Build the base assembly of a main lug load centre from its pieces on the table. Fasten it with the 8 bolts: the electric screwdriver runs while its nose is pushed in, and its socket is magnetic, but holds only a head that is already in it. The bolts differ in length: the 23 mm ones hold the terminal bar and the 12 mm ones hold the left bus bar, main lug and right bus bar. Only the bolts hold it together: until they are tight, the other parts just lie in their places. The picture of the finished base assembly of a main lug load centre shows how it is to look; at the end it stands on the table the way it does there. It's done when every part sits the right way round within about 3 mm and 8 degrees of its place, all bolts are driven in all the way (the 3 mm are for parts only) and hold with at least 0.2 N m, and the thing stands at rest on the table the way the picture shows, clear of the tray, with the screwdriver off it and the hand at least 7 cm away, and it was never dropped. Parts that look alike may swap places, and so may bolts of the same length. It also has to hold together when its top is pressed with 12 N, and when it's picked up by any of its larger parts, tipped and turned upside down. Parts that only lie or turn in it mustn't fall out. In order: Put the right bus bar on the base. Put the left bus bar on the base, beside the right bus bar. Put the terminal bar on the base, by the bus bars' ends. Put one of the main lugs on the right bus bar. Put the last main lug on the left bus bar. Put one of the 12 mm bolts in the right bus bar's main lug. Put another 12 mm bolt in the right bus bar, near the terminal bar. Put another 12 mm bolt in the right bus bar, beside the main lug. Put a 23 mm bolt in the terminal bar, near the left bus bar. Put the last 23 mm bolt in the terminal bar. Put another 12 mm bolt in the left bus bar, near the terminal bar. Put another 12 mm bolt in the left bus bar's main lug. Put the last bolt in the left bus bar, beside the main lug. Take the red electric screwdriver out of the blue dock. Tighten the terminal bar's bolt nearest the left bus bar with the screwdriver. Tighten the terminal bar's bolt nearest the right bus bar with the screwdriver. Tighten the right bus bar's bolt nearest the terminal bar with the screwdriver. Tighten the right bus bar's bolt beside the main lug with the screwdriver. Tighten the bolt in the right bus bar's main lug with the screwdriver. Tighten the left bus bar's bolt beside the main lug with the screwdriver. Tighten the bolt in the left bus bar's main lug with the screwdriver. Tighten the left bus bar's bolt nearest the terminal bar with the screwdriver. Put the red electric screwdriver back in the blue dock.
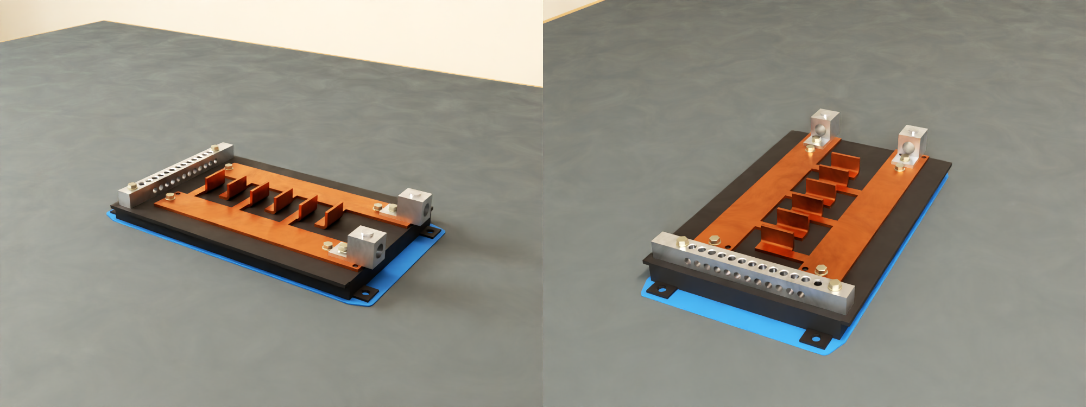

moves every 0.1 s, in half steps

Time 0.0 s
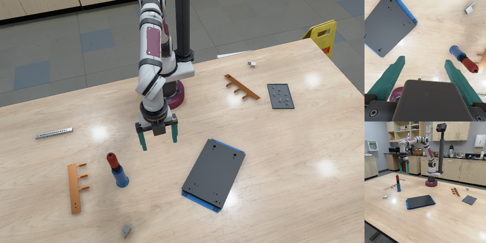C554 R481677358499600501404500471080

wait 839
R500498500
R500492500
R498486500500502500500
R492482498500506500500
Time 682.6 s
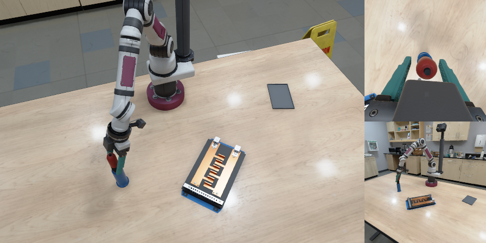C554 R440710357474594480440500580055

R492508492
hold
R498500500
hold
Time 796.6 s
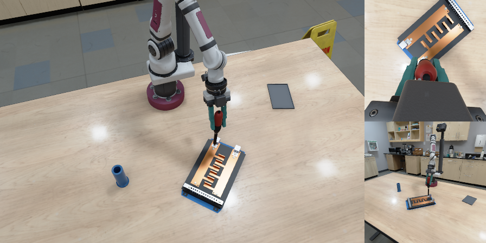C554 R529703390510595469404500471030

R500506500
R500506500
R500504500
R500502500
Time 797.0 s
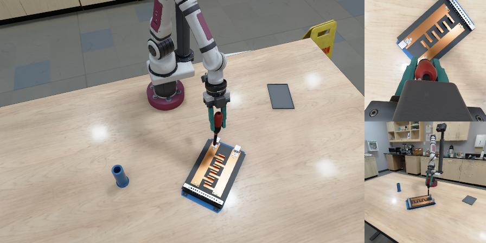C554 R529704390510595469404500471030

R500502500
R500502500
R500504500
R500506500
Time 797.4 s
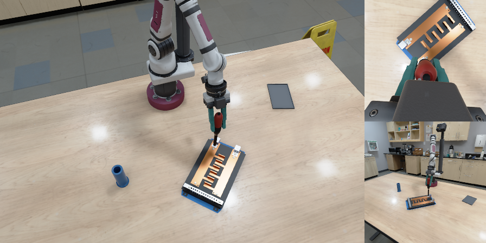C554 R529705390510594468404500471030

hold
R498504501
R498506501
R498508501
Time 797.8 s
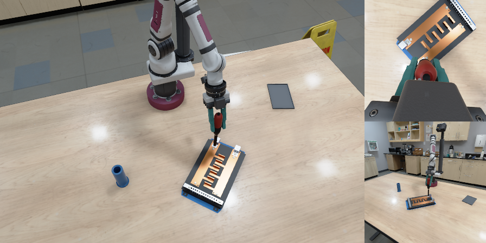C554 R529705390510594468404501471030

hold
R500508502
R500510502
R498510501
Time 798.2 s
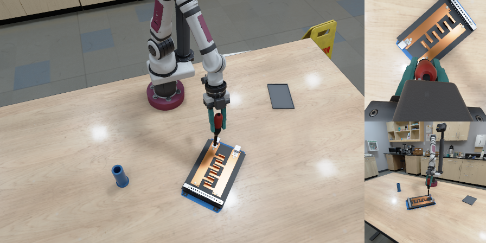C554 R529706390510594468404500471030

hold
R498508501
R500508502
hold
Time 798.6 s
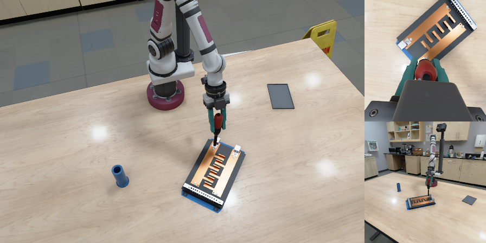C554 R529706390510594468404500471030

hold
R498508501
hold
R498508501
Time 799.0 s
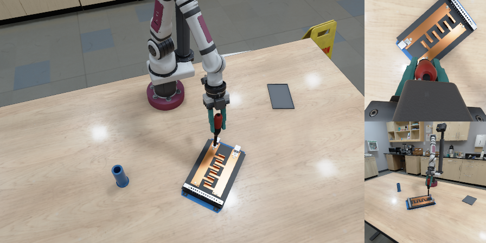C554 R529706390510594468404501471030

hold
R498508501
R498510501
hold
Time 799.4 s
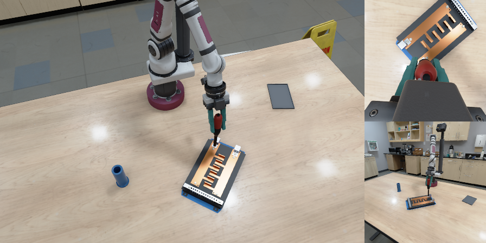C554 R529707390510594468404501471030

R498508500
hold
hold
hold
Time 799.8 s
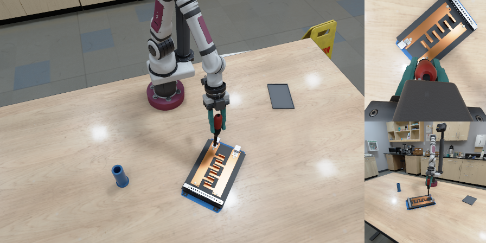C554 R529707390510594468404501471030

hold
hold
hold
hold
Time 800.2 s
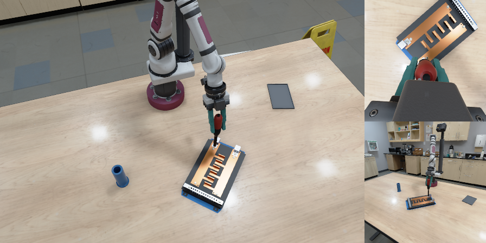C554 R529707390511594468405501470030

hold
hold
hold
hold
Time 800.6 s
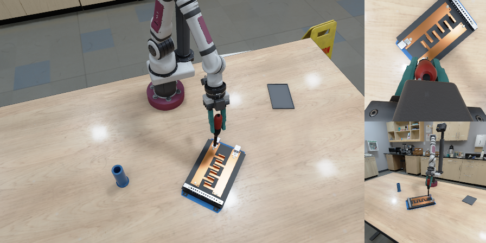C554 R529707390510594468404501471030

hold
hold
hold
R500502502
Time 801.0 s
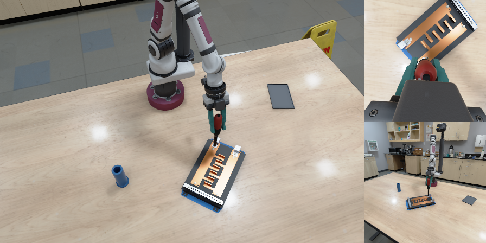C554 R529707390510594468404501471030

R500498500
R499490496
R498478491
R493466478
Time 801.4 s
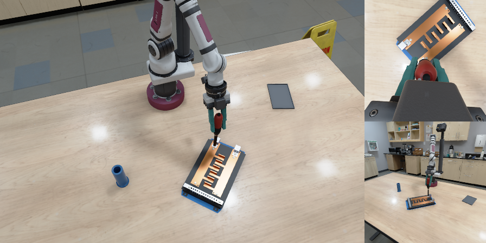C554 R529704389510595469404501471030

R487462462
R479468445
R472476431
R468484424
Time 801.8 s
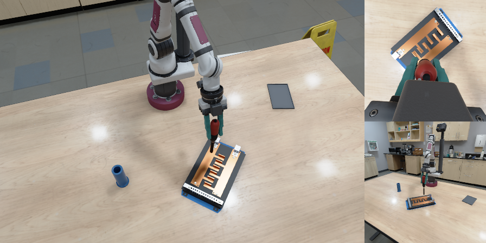C554 R525698378510595470404501471030

R464488421
R460492422
R457496425
R457502432
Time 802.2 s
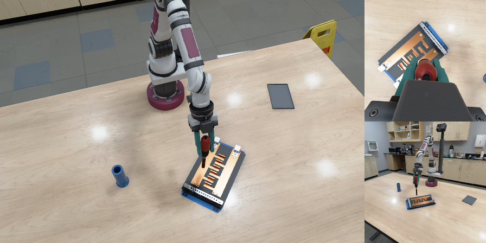C554 R516696360510595470404501471030

R461508441
R469514453
R475516467
R484514482
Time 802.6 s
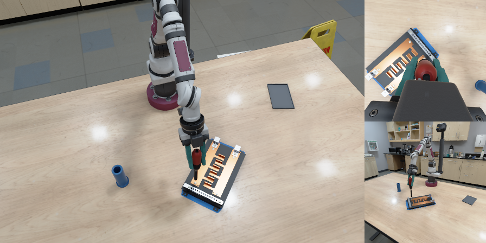C554 R510699351510595469404500471030

R494510492
R499506498
hold
hold
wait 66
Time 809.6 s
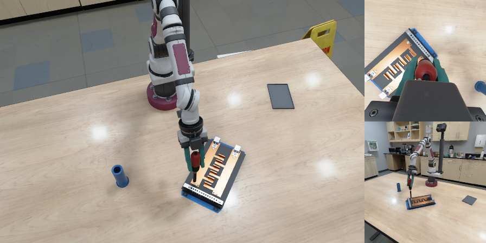C554 R509701350509595469404500471030

R502502500
R502504500
R502506500
R500508500
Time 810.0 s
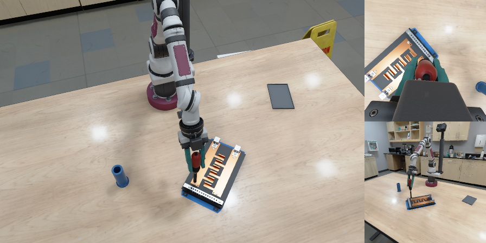C554 R509702350509595469404500471030

R500508500
R500508500
R502508500
R502506500
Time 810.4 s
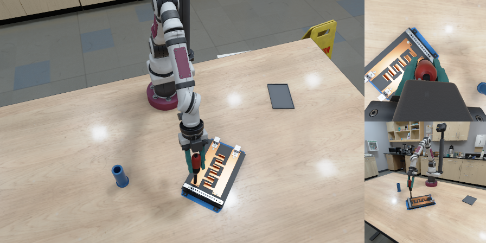C554 R509704350509595469404500471030

R500504500
R500502500
R500502500
R500502500
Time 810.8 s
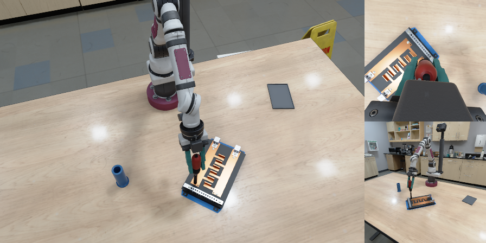C554 R509705350510595469404500471030

R500504500
R500506500
R500508500
R500510500
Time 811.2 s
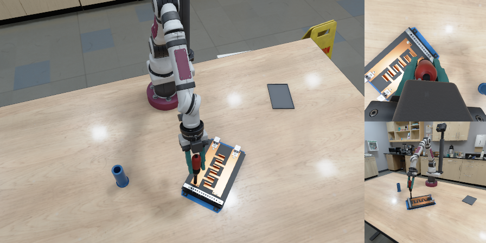C554 R510705350510595469404500471030

R500510500
R498510500
R498510500
R500510500
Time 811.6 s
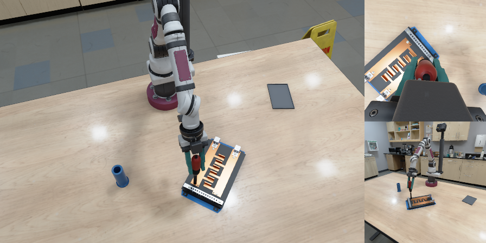C554 R509706350510595469404500471030

R500510500
R500510500
hold
R500510500
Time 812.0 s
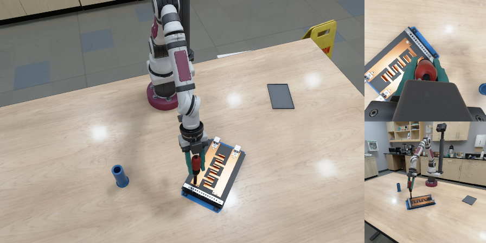C554 R509707350510595469404500471030

hold
R500510500
hold
R500510500
